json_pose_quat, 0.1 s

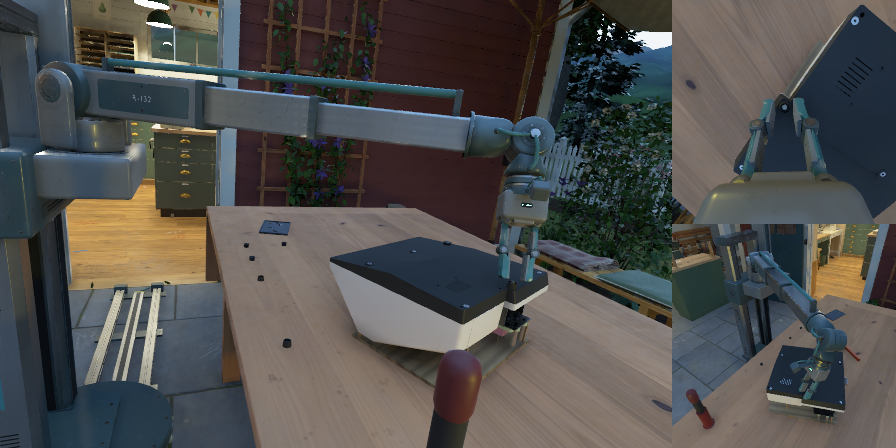R 783 -596 938, -18 -33 -93, -87 50 -1, 24. Base. Camera 263 -1073 1163, 35 90 -26, 94 -34 10
{"arm": {"position": [0.783, -0.596, 0.938], "rotation": [0.163, 0.492, -0.850, 0.099], "gripper": 0.024}, "base": [0.000, 0.000, 0.000]}

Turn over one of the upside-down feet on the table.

{"arm": {"position": [0.786, -0.591, 0.955], "rotation": [0.163, 0.492, -0.850, 0.098]}}
